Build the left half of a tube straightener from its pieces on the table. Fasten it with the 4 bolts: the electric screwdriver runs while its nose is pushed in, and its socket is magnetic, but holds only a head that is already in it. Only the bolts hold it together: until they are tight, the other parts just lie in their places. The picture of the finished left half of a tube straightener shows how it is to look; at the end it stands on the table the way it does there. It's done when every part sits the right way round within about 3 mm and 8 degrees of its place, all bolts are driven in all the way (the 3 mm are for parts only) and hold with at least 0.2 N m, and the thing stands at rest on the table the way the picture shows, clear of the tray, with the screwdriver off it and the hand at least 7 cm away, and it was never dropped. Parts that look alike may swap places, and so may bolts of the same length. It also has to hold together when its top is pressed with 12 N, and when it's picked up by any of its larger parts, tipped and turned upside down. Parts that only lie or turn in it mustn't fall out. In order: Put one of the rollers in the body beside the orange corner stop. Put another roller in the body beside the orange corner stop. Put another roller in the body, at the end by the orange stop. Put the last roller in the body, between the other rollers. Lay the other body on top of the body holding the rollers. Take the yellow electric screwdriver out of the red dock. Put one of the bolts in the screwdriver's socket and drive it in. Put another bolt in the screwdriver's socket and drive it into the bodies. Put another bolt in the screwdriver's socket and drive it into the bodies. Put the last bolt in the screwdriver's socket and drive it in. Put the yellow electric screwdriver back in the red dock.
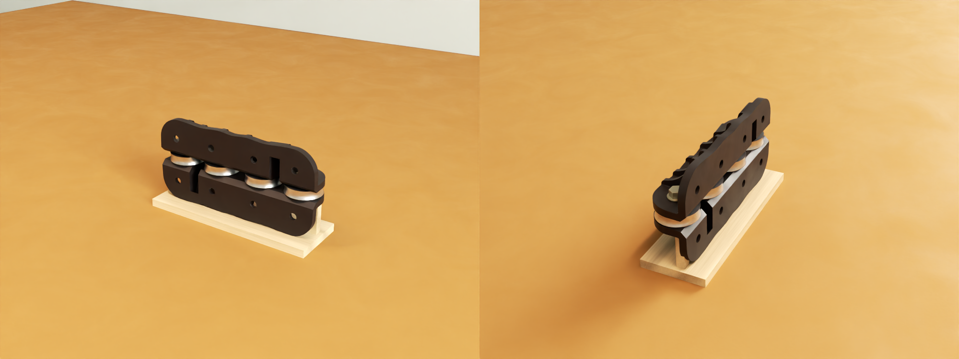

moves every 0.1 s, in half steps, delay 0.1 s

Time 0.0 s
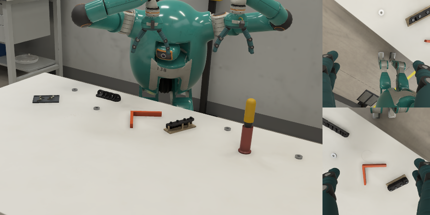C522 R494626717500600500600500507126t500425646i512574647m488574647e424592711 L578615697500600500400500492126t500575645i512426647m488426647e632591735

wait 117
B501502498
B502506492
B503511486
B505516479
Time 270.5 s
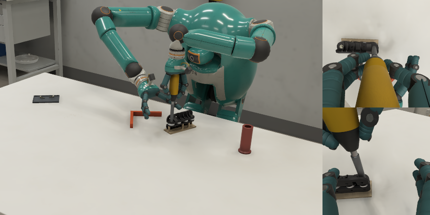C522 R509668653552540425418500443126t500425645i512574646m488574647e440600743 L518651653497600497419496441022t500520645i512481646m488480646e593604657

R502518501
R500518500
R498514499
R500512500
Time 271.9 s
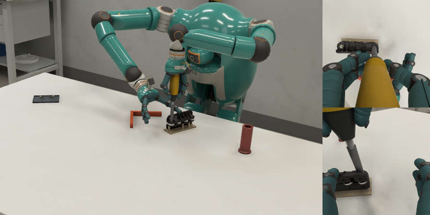C522 R509672653553540425418502443126t500424645i512574646m488574647e439604743 L518651653497600497419496441022t500520645i512481646m488480646e593604657

L501478498
L500470500
L499468502
L497474500
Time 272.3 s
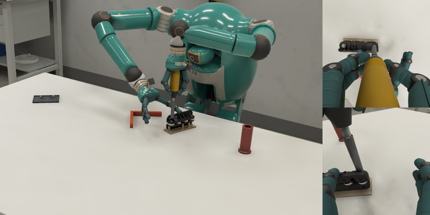C522 R509672653553540425418502443126t500425645i512574646m488574647e439604743 L518645653497600497419496441022t500520645i512481646m488480646e593601658

L500482500
hold
hold
Rt500503502
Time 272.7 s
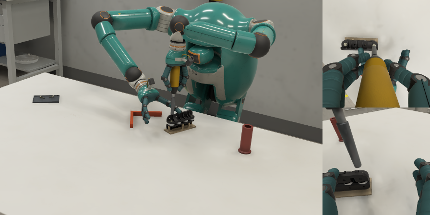C522 R509672653553540425418502443126t500425645i512574646m488574647e439604743 L518643653497600497419496441022t500520645i512481646m488480646e593600658

hold
hold
hold
Rt500503501
L498498499
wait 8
Rt500503500
hold
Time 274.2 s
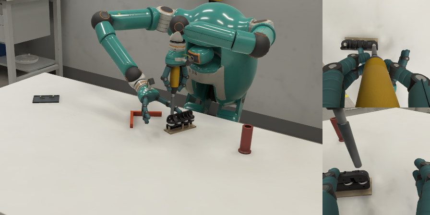C522 R509672653553540425418502443126t500425646i512574646m488574647e439604743 L518643653497600497419496441022t500520645i512481646m488480646e592600658

hold
Rt500503501
hold
hold
Rt500503502
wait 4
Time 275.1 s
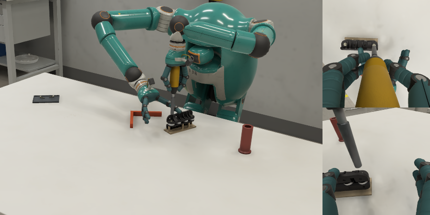C522 R509672653553540425418502443126t500425645i512574646m488574647e439604743 L518643653497600497419496441022t500520645i512481646m488480646e592600658

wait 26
L501496498
R500504500 L501492498
R500498500 L499484502
R500486503 L498476506503500503500
R499472504t500502501 L494468513505500507500
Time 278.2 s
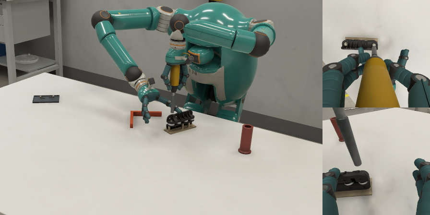C522 R509671653553540425418501443126t500427646i512574646m488574647e439602743 L517641654497600498419496441022t500520645i512481646m488480646e592599658

R495462509500498503500t500499500 L492458522511500514500
R484464520503498505500t500504499i500493500m500494499 L489454532519500521500
R464472535507496508500t500510499i500487500m500488500 L487456536523500526500
R445482546510494513500t500510499i500488500 L484462536523500526500
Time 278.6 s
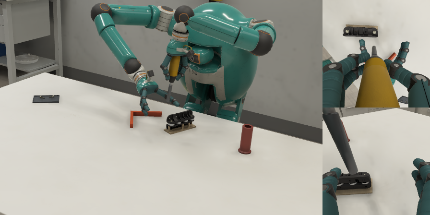C522 R503663659552545428419499441113t500434646i512564647m488565647e437594749 L514631661480597511420491440022t500520645i512481646m488480646e596599657

R423492551513492516500t500509499i500489500m500489500 L487472528519500521500
R410498554516490518500t500507500i500488500m500489500 L494482521513500513500
R404506556518490519500t500506500i500488500m500489500 L497492510505500507500
R408506554516490521500t500506500i500488500m500489500
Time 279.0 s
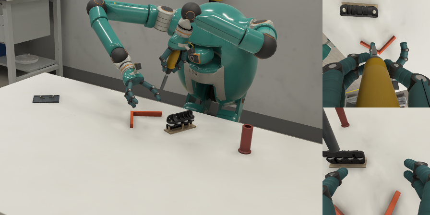C522 R487663669550558436423496436094t500442646i512552647m488554647e430595767 L513627665472594519421488439022t500520645i512481646m488480646e599601656

R413506550516490518500t500506500i500488495m500489499
R420504546516490518500t500507499i500488490m500489494
R415506545518490519500t500508500i500487485m500488489e498484534
R412506545518490519500t500509497i500489488m500488485
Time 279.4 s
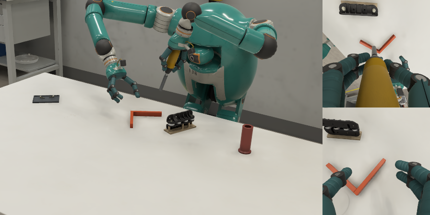C522 R468665680545572447429493430070t500450645i512535637m488539641e428594779 L513628665472594519421488439022t500520645i512481646m488480646e599600656

R411504549516490521500t500509494i500490493m500489489
R410506554518490519500t500509491i500490498m500490494
R407504551516490521500t500512487i500488499m500490498
R407508551516490521500t500511490i500489500m500488500
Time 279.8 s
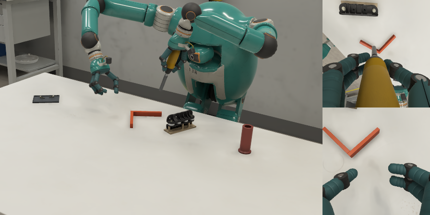C522 R448666691536584460435492424044t500463636i512523631m488526631e428591785 L513628665472594519421488439022t500520645i512481646m488480646e599600657

R408508554518490519500t500509493i500495500m500490500
R409506555519490521500t500506498i500496500m500495500
R410508551518490519500t500505499i500498500m500496499
R413508548515490520500t500505500m500498500e503494500
